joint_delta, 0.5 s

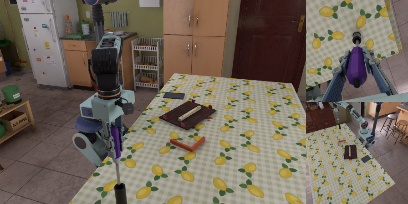R joints 53 48 -18 42 13 91 -55, 353 -551 275, 0 0 -100, -16 -99 0, 28. Torso joints 279. Base. Camera 677 -1083 726, -31 85 -43, 94 33 -3

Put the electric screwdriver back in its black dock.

R490492502576498434494473 B500500500
